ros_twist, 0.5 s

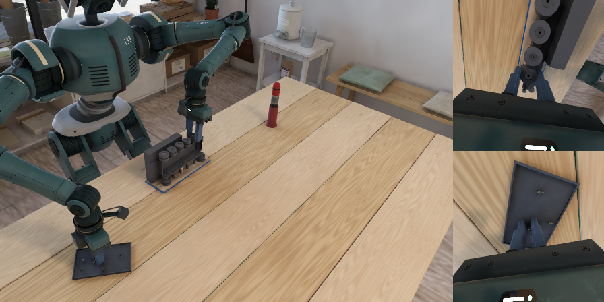R 474 -352 15, 0 0 -100, 99 -14 0, 12. L 365 117 130, 1 -9 -100, -100 -5 -1, 29. Base. Camera 1121 -616 850, -51 62 -60, 75 66 4

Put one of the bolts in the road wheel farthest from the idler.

right_twist: {linear: {x: 0.002, y: 0.001, z: -0.002}, angular: {x: 0.00, y: 0.00, z: 0.00}}
right_gripper: {position: 0.012}
left_twist: {linear: {x: 0.000, y: 0.000, z: 0.000}, angular: {x: 0.00, y: 0.00, z: 0.00}}
left_gripper: {position: 0.044}
cmd_vel: {linear: {x: 0.000, y: 0.000}, angular: {z: 0.000}}
